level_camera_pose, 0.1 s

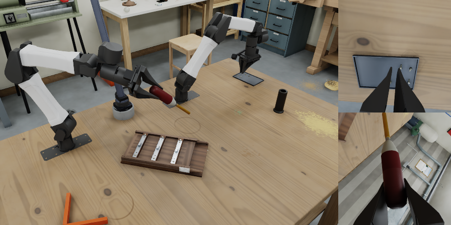R -46 506 838, 93 28 -22, 35 -63 69, 35. L 394 729 1427, 2 100 -1, -50 2 86, 11. Camera 782, -1 58 82, 100 2 0
R488626459593528478535437569035 L598682607502600499450502586011

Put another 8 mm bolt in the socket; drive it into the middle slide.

R488626459593528478535437569030 L599685614501600500449501586011
